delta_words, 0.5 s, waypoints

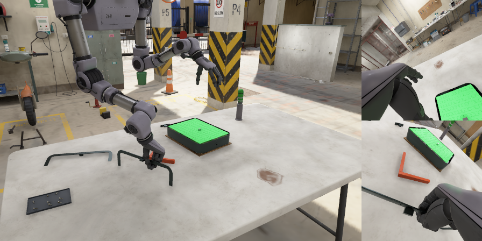R -136 586 965, -18 97 -17, 70 25 67, 0, tips 15 46 122, 21 54 125, 5 50 123, -12 43 56, -28 40 51. L 134 321 1338, 6 100 -6, -76 8 64, 96, tips 15 13 122, 26 -106 124, 5 -106 125, -16 -106 122, -40 -102 103. Base. Camera 641, 0 37 93, 100 1 0

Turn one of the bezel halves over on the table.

R right 4 down 10 away 3 tipaway 2 tipright 2t502514494i499489495m500496498r500500500l500500500 L right 0t500500500i500500500m500500500r500500500l500500501 B500500500
